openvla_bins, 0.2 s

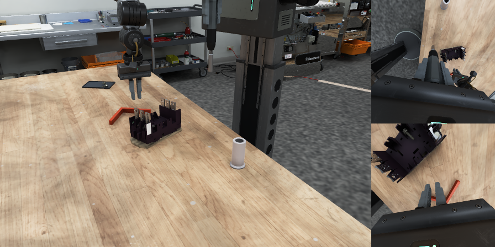R -182 -103 1136, 0 89 45, -93 17 -33, 12. L 82 -324 963, 1 90 44, -91 20 -37, 29. Base. Camera 540, -1 -90 -44

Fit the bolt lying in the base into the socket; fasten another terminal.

147 138 103 126 90 109 28 128 128 128 128 128 128 0 128 128 128
